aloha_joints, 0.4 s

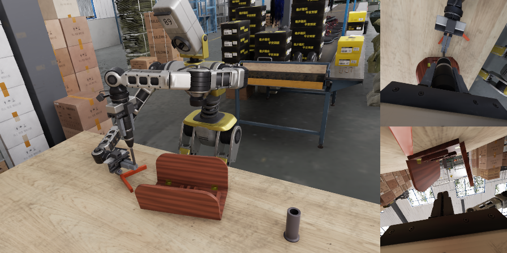R joints 36 27 -43 63 -45 72 -100, 490 -56 873, -2 100 -2, -100 -2 0, 3. L joints 103 -1 -89 61 -79 97 -26, 489 -47 1045, 0 0 -100, -100 -3 0, 38. Torso joints 395. Base. Camera 1087 664 1462, -74 -52 -43, -53 84 -10
[1.797, -0.018, -1.554, 1.060, -1.379, 1.693, -0.451, 0.34, 0.637, 0.471, -0.750, 1.092, -0.784, 1.251, -1.742, 0.02, 0.395, 0.000, 0.000, 0.000]

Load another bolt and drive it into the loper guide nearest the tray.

[1.791, -0.017, -1.558, 1.066, -1.382, 1.688, -0.449, 0.00, 0.632, 0.459, -0.746, 1.073, -0.775, 1.264, -1.762, 0.16, 0.395, 0.000, 0.000, 0.000]
